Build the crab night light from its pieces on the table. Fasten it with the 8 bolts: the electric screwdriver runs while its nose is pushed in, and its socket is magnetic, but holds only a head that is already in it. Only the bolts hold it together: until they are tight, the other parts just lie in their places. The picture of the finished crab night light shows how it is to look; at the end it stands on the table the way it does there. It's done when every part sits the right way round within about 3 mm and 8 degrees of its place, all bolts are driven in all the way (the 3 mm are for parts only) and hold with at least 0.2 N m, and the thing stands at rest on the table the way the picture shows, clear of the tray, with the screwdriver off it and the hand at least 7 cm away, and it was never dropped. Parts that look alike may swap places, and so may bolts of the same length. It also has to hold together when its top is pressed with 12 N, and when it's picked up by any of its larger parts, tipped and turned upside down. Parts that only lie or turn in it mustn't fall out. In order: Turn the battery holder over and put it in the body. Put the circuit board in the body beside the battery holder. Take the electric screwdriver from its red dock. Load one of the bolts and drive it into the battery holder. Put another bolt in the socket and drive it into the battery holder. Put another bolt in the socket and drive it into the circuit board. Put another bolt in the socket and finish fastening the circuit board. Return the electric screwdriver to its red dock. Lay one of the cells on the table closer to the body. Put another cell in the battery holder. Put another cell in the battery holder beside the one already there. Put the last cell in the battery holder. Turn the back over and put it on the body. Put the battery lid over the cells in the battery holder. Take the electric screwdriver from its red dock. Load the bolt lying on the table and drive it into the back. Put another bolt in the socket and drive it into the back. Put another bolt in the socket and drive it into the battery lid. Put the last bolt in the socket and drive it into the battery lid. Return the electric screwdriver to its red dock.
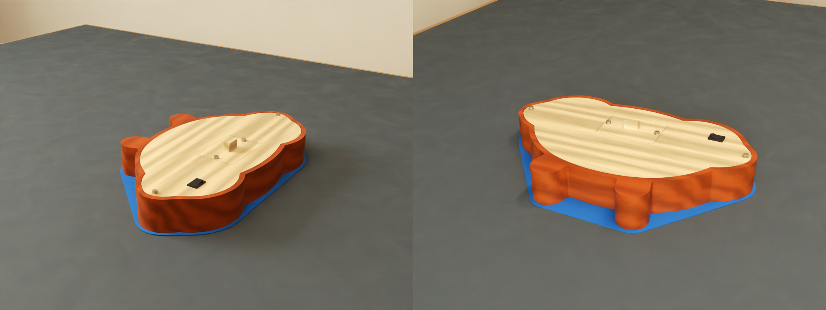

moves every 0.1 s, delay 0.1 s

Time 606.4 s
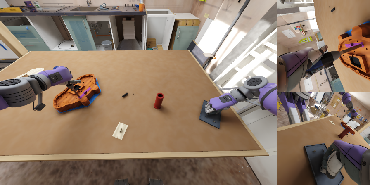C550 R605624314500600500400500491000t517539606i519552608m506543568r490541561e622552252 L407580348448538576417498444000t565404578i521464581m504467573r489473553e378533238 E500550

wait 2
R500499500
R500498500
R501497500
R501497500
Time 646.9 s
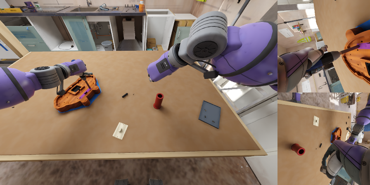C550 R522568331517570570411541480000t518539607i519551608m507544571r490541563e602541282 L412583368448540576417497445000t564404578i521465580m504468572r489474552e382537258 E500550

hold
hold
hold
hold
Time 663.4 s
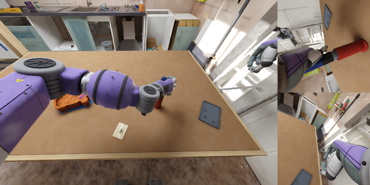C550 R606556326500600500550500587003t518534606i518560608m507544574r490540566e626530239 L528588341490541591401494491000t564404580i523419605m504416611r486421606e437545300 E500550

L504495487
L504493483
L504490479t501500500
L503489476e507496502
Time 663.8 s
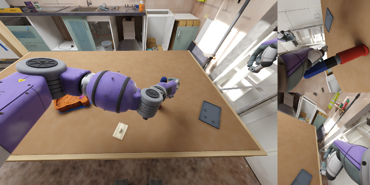C550 R606556326500600500550500587003t518534606i518560608m507544574r490540566e626530239 L529585336490541591401495491000t564405579i523419605m504416611r486421606e438545300 E500550

L503489475
L503489475
L503490478
L502493485
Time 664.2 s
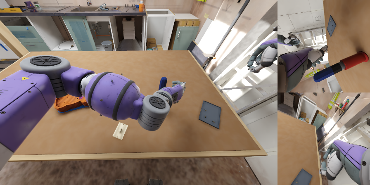C550 R606556326500600500550500587003t518534606i518560608m507544574r490540566e626530239 L531580324490541591401495492000t565405579i523419605m504416611r486421606e441544301 E500550

L501496490
hold
hold
hold
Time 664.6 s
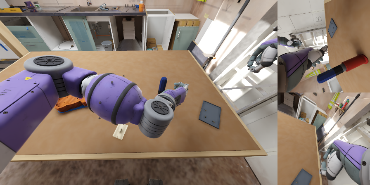C550 R606556326500600500550500587003t518534606i518560608m507544574r490540566e626530239 L531578320490541591401495491000t565405579i523419605m504416611r486421606e443544301 E500550

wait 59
L500496500e501494501
L500488500
L500478500
L500469500
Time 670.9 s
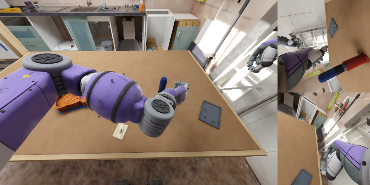C550 R606556326500600500550500587003t518534606i518560608m507544574r490540566e626530239 L531576320490541591401495491000t565405579i523419605m504416611r486421606e444542302 E500550

L500460501e499474503
L500455501
L500456500
L500458500e500472499
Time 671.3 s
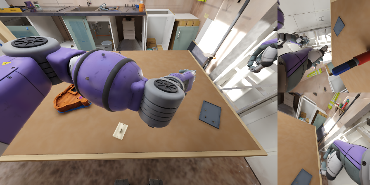C550 R606556326500600500550500587003t518534606i518560608m507544574r490540566e626530239 L531562320490541591401494491000t565405579i523419605m504416611r486421606e443532303 E500550

L500466500
L500475500
L500486500
hold
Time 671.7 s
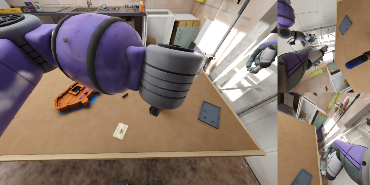C550 R606557326500600500550500587003t518534606i518560608m507544574r490540566e626530239 L531546321490541591401494491000t565405579i523419605m504416611r486421606e443523302 E500550

hold
hold
hold
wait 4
B500504500
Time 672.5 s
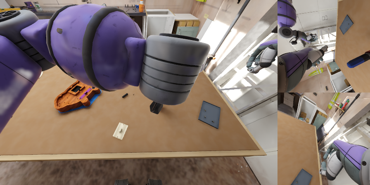C550 R606556326500600500550500587003t518534606i518560608m507544574r490540566e626530239 L531544321490541591401494491000t565405579i523419605m504416611r486421606e443522302 E500550

B499510500
B499516500
B499523500
B499528500
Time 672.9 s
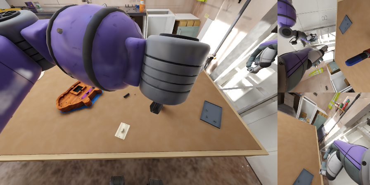C550 R603555326500600500550500587003t518534606i518560608m507544574r490540566e623528239 L528543320489541591401494491000t565405579i523419605m504416611r486421606e440520302 E500550

B498531500
B498533500
B498534500
B498533499
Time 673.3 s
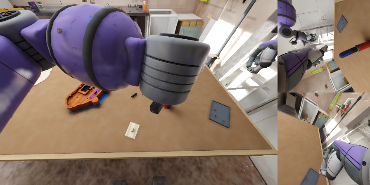C550 R604554327500600500550500586003t518534606i518560608m507544574r490540566e624528240 L530542322490541591401494492000t565405579i523419605m504416611r486421606e441520304 E500550

B498530499
B499526500
B499520500
B499514500
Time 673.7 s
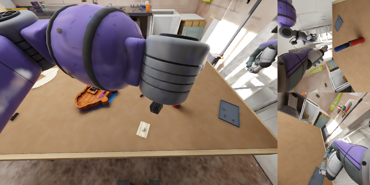C549 R605554324500600500551500586003t518534606i518560608m507544574r490540566e624528237 L530543319491541591400495492000t565405579i523419605m504416611r486421606e442521302 E500550

B499508500
hold
L501500500
hold
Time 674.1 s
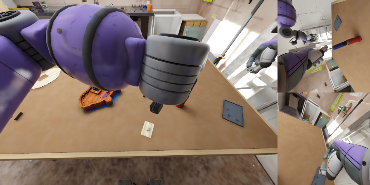C549 R607551325500600500550500586003t518534606i518560608m507544574r490540566e627524238 L532539320490541591401495492000t565405579i523419605m504416611r486421606e444517302 E500550

hold
hold
hold
hold
